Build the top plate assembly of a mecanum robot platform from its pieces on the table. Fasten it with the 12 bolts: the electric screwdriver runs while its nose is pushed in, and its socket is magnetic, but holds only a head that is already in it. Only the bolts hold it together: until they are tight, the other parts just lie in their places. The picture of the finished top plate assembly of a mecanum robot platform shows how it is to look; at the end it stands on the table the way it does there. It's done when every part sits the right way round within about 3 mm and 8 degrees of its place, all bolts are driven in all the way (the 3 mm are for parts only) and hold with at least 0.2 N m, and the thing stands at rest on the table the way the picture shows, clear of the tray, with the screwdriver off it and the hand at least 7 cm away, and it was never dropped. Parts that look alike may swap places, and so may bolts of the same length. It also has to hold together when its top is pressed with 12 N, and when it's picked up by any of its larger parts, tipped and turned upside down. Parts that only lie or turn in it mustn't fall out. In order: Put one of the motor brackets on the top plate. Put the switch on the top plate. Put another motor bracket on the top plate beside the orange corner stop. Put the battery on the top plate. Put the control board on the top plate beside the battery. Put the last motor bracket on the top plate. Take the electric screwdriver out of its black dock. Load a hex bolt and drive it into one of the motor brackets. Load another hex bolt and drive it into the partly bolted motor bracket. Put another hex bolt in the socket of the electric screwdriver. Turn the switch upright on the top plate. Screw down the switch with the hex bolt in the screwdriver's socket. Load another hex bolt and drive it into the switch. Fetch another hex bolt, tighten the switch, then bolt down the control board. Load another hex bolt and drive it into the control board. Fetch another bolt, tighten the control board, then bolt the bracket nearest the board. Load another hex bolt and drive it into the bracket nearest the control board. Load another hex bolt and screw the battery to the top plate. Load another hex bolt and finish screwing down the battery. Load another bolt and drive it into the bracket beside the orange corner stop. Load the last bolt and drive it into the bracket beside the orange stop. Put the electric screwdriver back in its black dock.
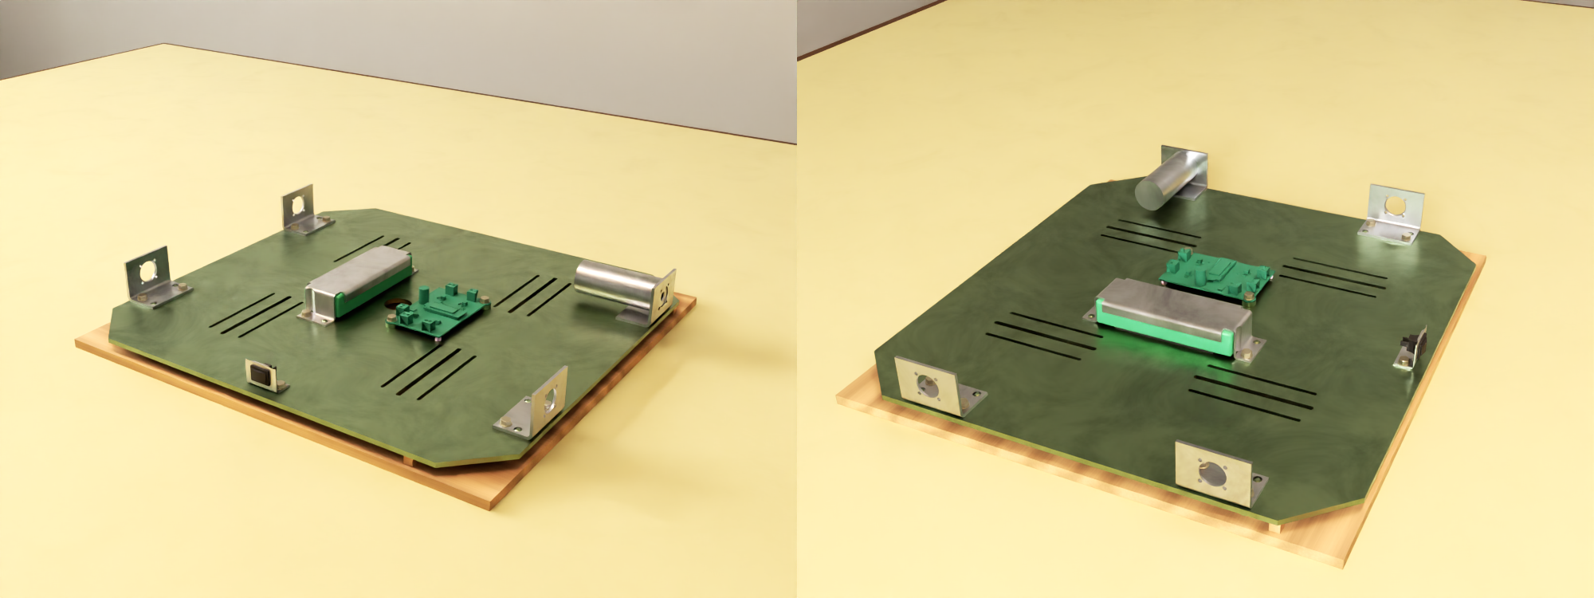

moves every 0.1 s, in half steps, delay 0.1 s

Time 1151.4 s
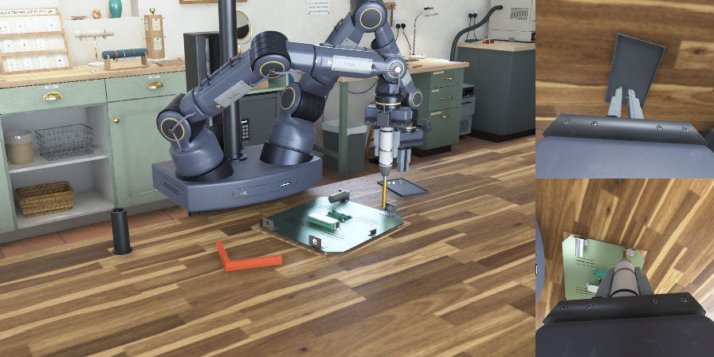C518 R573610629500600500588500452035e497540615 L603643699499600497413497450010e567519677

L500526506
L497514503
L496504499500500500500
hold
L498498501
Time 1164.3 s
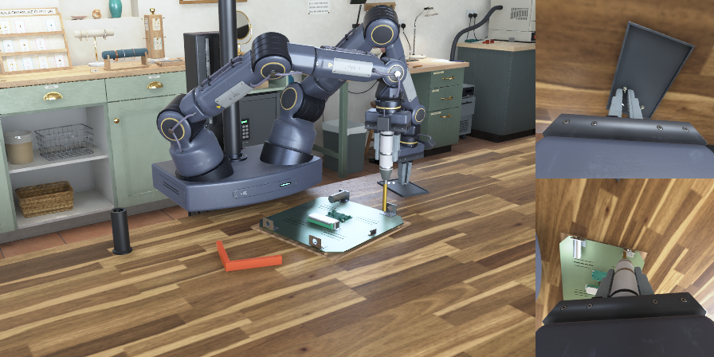C518 R574612630500600500588500452035e498541615 L604653701497600506415501448008e575528670

L499500502500500500492
hold
hold
hold
L498500501
hold
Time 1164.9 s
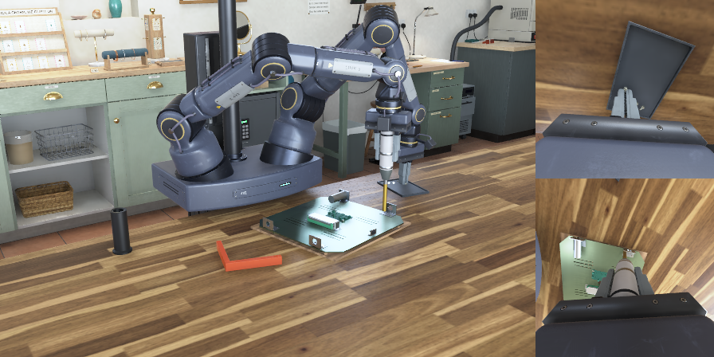C518 R574612630500600500588500452035e498541615 L604653701497600506415500448002e575528670

hold
hold
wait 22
R498502501
R498504501
R498506501
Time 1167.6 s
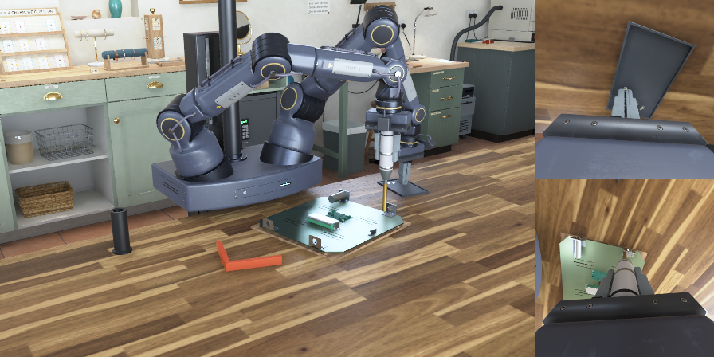C518 R574612630500600500588500452035e498541615 L604653701497600506415501448002e575528670

R498508501
R498508499
R498508499
hold
hold
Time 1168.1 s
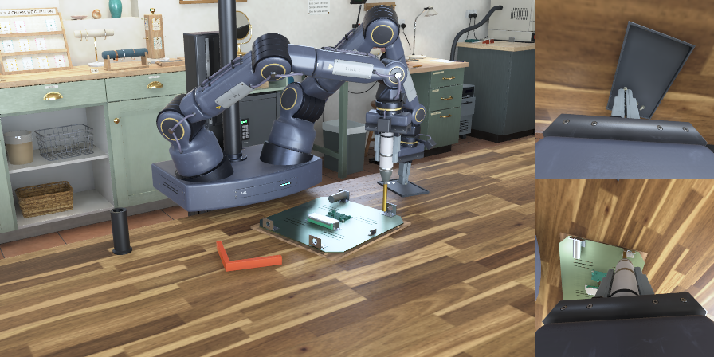C518 R574613630500600500588500452035e498541614 L604653701497600506415501448002e575528670

hold
hold
hold
hold
R498506499
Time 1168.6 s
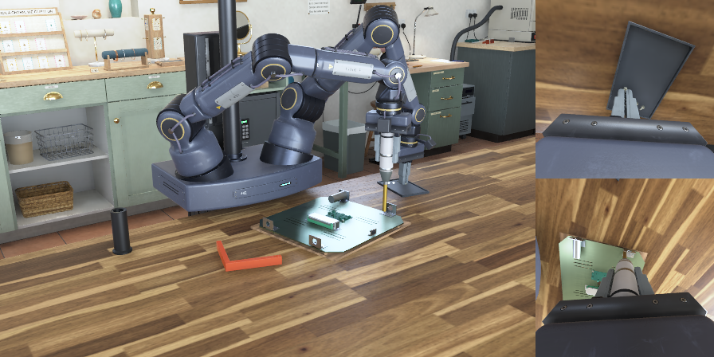C518 R574613630500600500588500452035e498541614 L604653701497600506415501448002e575528670

hold
hold
R498506501
hold
hold
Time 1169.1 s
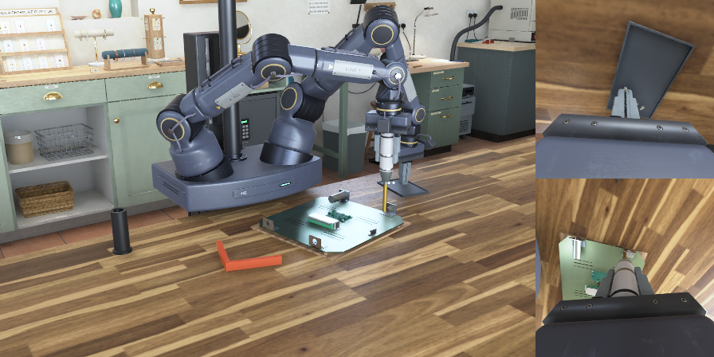C518 R574614630500600501588500452035e498542614 L604653701497600506415501448002e575528670

hold
hold
R498506501
hold
hold
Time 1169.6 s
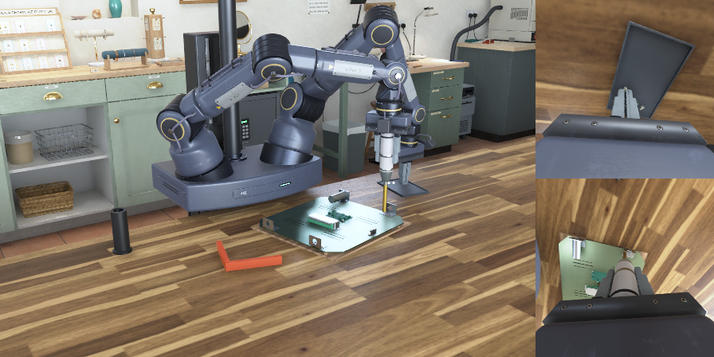C518 R574614630500600500588500452035e498542614 L604653701497600506415501448002e575528670

hold
R496506499
hold
R498506499
hold
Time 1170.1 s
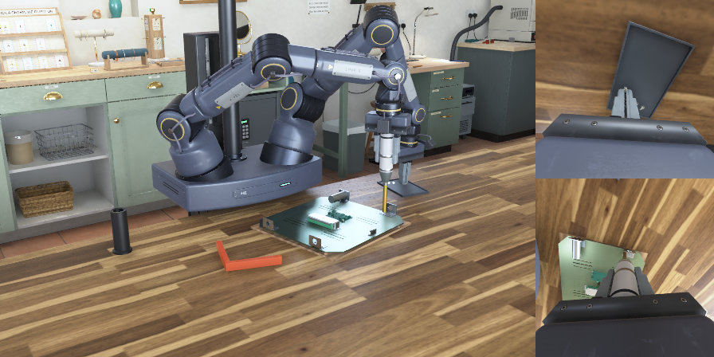C518 R574614630500600500588500452035e498541614 L604653701497600506415501448002e575528670

R498506501
hold
hold
hold
hold
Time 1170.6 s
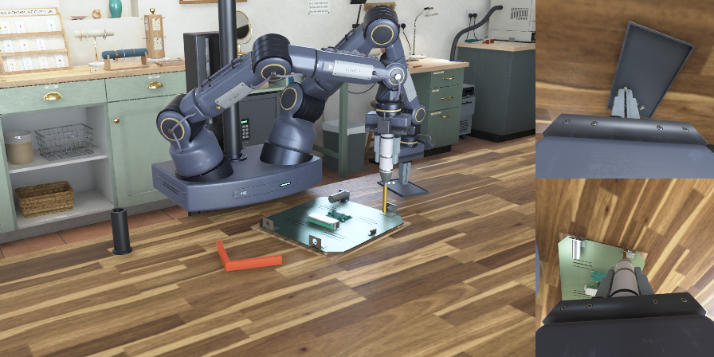C518 R574614630500600500588500453035e498542614 L604653701497600506415501448002e575528670

hold
hold
hold
hold
hold
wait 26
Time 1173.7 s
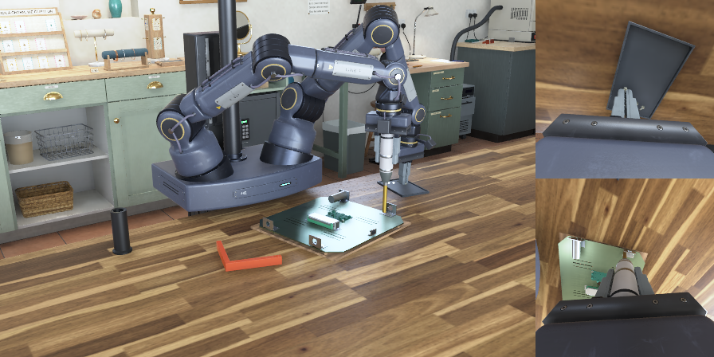C518 R574614630500600500588500452035e498542614 L604653701497600506415501448002e575528670

hold
hold
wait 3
L498496501
L498484501
L495470497498502501500
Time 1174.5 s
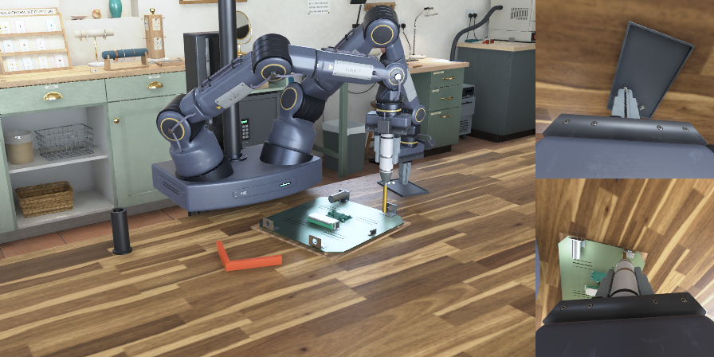C518 R574614630500600500588500452035e498542614 L604653701497600506415501448002e575528670

L492454486489506499500
L487448474481510497500
L481454460474514496500e461452554
L475466447470514496500
L471474439468514496500
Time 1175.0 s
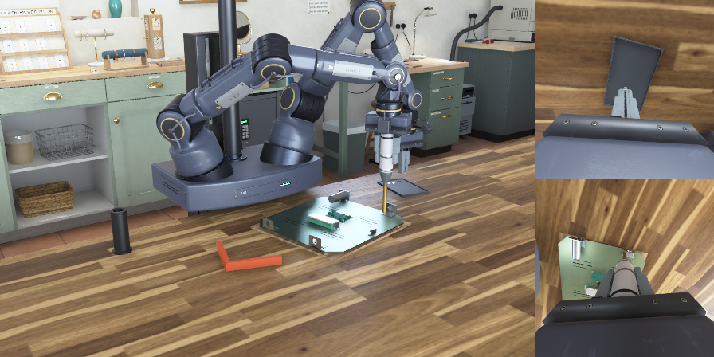C518 R574614630500600500588500452035e498542614 L602642695499600493411496454002e566517679

L469478436468516496500
L467482432468516496500
L466484428468516496500
L464484427468516496500
L463484423467514494500
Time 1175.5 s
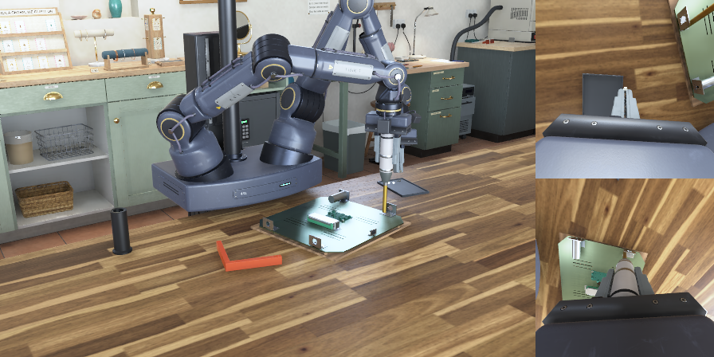C518 R574614630500600500588500452035e498542614 L593637677499593464405488471002e561511695

L463484423467514494500
L462484421468516496500
L463484423468516496500
R498502501 L461486421467516494500
R498492501 L457488423467516494500
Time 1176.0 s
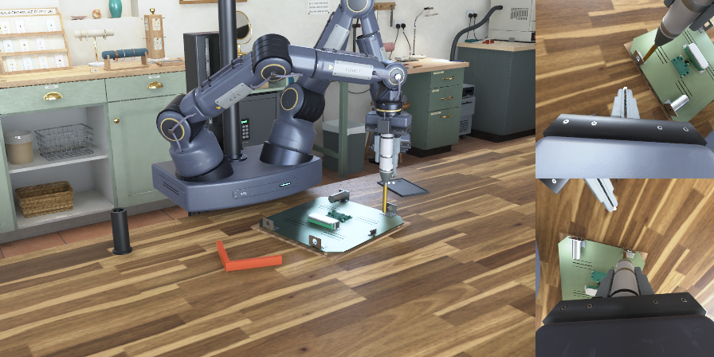C518 R574614630500600500588500452035e498542614 L584633655496578438402486489002e563512697

R498480501 L456488421468516496500e530522459
R498462501 L459486424468514496500
R496436499 L458486426468514496500
R490416494 L456484427468516496500
R483408484 L456484429467516494500
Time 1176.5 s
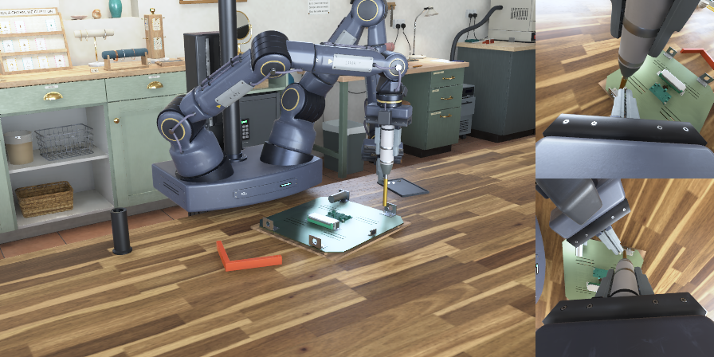C518 R574606629500600500588500452035e497539616 L573629634488557419401490507002e571518688

R476400479 L458482426467516494500
R467408461 L464486433472514497500
R462412456 L468488442479510497500
R457420455 L475490453485508498500
R455446446 L482492470491504498500
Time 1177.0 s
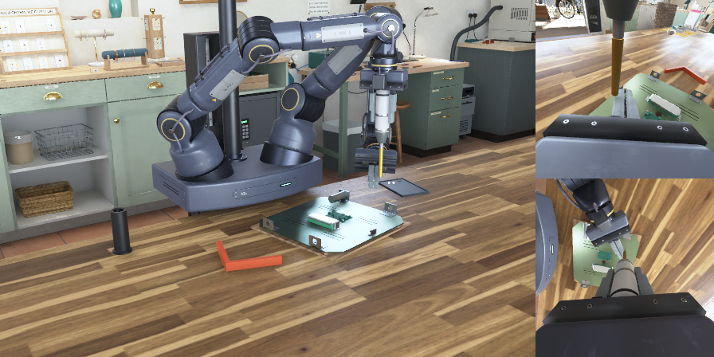C518 R567582621500600499588499452035e489530616 L563626615479534408402498522002e577527676

R460478451 L487494483
R478514473e483502474
R494532491
R498530499 L499498502
R496516501
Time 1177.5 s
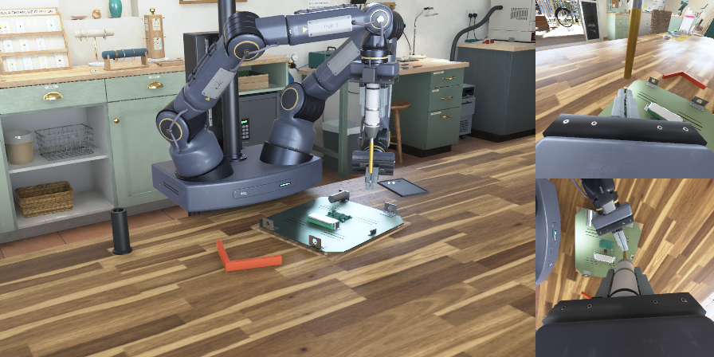C518 R560580611500600500588500452035e482528609 L560624611478531408403499523002e577528673

L496498501500502500500
hold
L498498501
hold
hold
hold
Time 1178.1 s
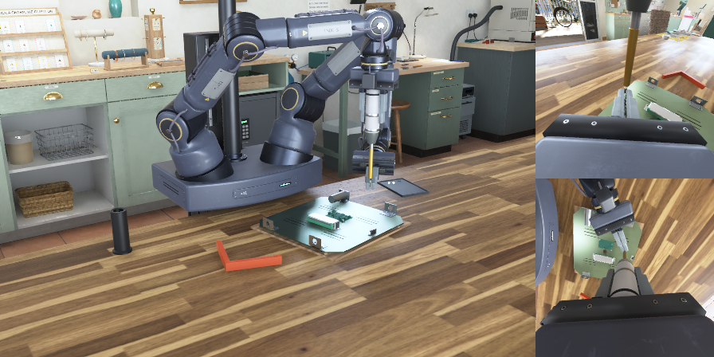C518 R560582611500600500588500452035e482529609 L560624611477531408403499524002e577528673

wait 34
R496498501
R498500499
R498502499
R498504499
R496502499
R496500501
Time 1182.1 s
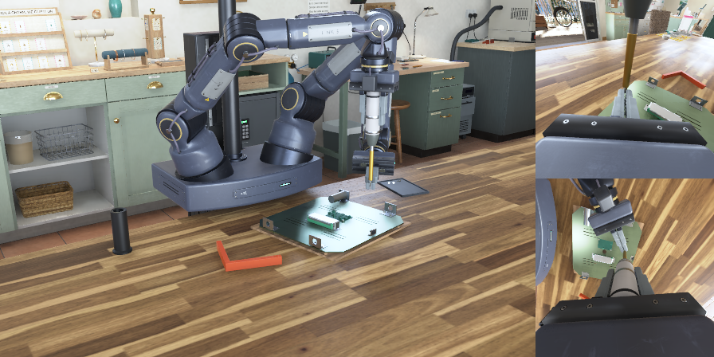C518 R560583610500600500588500452035e482529608 L560624611477531408403499524002e577528673

R496500501
hold
R496500501500502500500
R496500501500514500500
R496500501500530500500
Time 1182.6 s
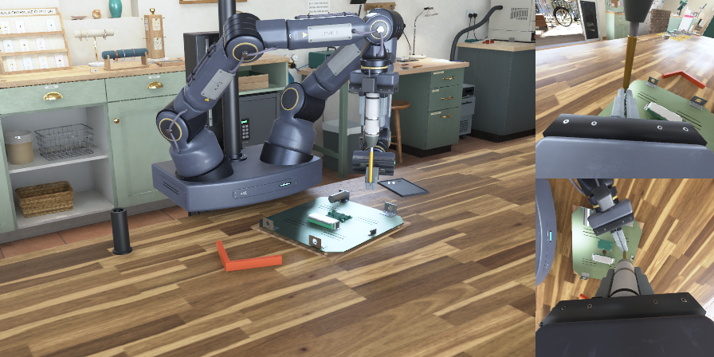C518 R560584610500600500587500450035e481529608 L560625611477531408403499524002e577528673

R498500501500538500500
R499500502500538500500
R499500502500538500500
R496500501500538500500
R496500501500538500500
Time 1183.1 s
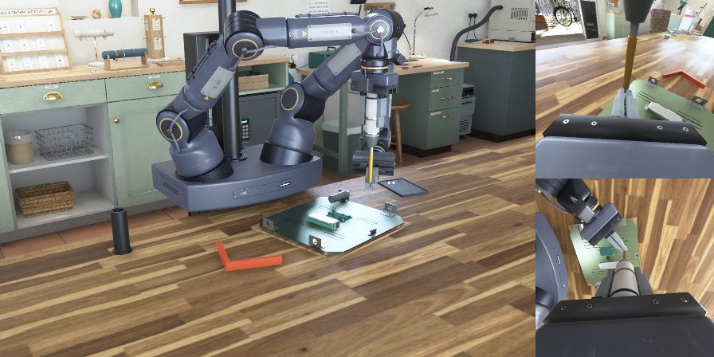C518 R560584611500600500564500423035e482528610 L560625611477531408403499524002e577528673

R498500501500536500500
R498500501500536500500
R498500499500538500500
R496500501498538499500
R496500501498538499500
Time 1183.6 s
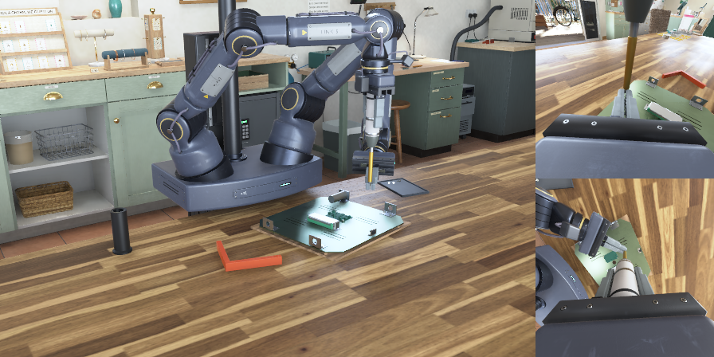C518 R560584611500600500532500405035e482527612 L560625611477531408403499524002e577528673

R498500501500538500500
R498500501500538500500
R498500501498538501500
R498500501500538500500
R498500501500538500500
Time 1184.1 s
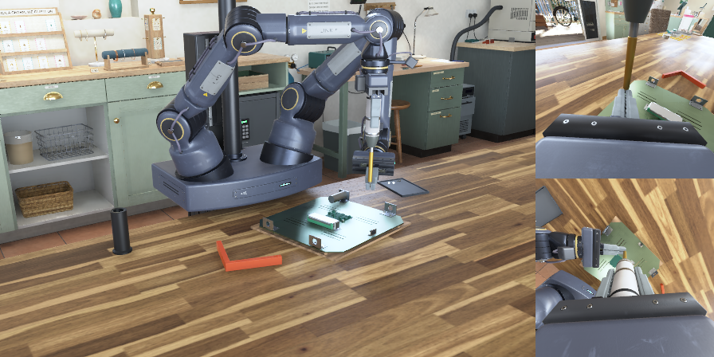C518 R560584611499600500496500400035e482525614 L560625611477531408403499524001e577528673

R497500503498538499500
R497498503498536499500e500500500
R496498501500538500500
R498496499502538501500
R496498499502538499500
